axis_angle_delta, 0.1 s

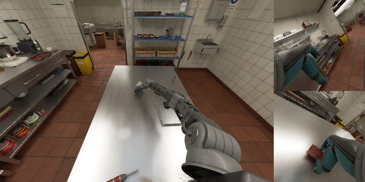R 478 -749 775, 1 0 -100, 99 -13 1, 22, tips 16 22 106, 16 73 108, 6 44 71, -10 40 64. L 567 241 1106, 46 -17 -87, -82 30 -50, 82, tips 15 2 124, 24 -95 125, 7 -95 125, -10 -40 66. Base. Head -66 42. Camera 194 -76 1498, 30 -67 -68, -91 -41 0

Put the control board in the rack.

right position: 0.0 0.0 2.3; gripper: 2.0; thumb: 0.0 0.1 0.0; index: 0.0 -0.1 0.0; middle: 0.0 0.0 0.0; ring: 0.0 0.0 0.0
left gripper: 8.2; thumb: 0.0 0.0 0.0; middle: 0.0 0.0 0.0; ring: 0.0 -0.1 -0.1
base: 0.0 0.0 0.0
head: 0.1 0.0
